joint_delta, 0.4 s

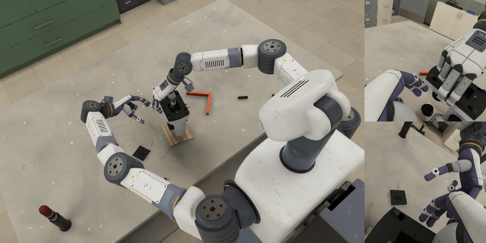R joints 86 18 -95 71 106 -50 -29, 618 29 202, -1 -1 -100, 27 96 -2, 40, tips 15 20 124, 24 74 125, 6 74 125, -10 40 65, -21 39 59. L joints 71 21 -65 31 126 -83 -27, 650 117 211, -58 -55 -60, -70 72 2, 79, tips 15 0 124, 24 -93 126, 7 -94 125, -10 -40 66, -22 -39 59. Torso joints 720. Base. Camera -69 379 1165, 49 -31 -81, -59 -80 -6

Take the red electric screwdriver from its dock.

R511502506505502488507501t500500500i500500500m500500500r500500500l500500500 L500500500500500500500499t500500500i500500500m500500500r500500500l500500500 B500500500
